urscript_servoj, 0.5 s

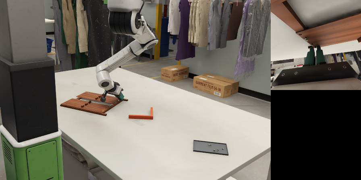R joints -28 75 -128 92 -154 82 -48, 617 403 30, 70 22 -67, -30 95 0, 10. Torso joints 501. Base. Camera -409 -952 644, 61 72 -32, 77 -64 3
servoj([-0.4841, 1.3011, -2.2370, 1.6126, -2.6864, 1.4261, -0.8386])
rq_move(228)
set_torso([0.501])
set_base([0.000, 0.000, 0.0000])

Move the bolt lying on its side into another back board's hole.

servoj([-0.4843, 1.3006, -2.2372, 1.6112, -2.6865, 1.4251, -0.8389])
rq_move(250)
